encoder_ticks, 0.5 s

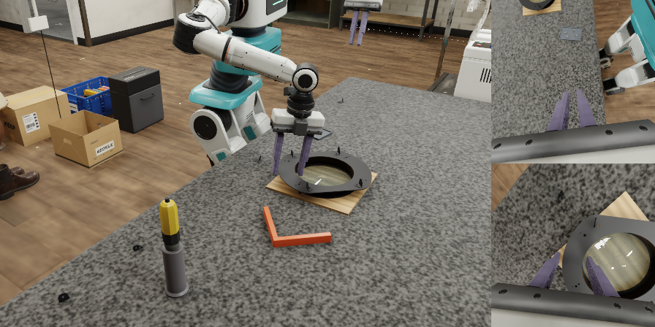R joints 82 80 -99 94 -96 80 -106, 375 -512 804, -10 -8 -99, 85 50 -13, 60. L joints 100 63 -88 116 -67 79 -44, 396 179 995, -2 -41 -91, -99 10 -3, 18. Torso joints 338. Base. Camera 679 -1491 1400, -35 80 -49, 92 40 0
2980,2963,921,3118,960,2954,843,60,3182,2768,1045,3364,1289,2943,1550,18,338,0,0,2048

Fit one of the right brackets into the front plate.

3036,2986,979,3165,996,3058,881,60,3103,2681,975,3406,1096,2916,1338,38,341,0,0,2048
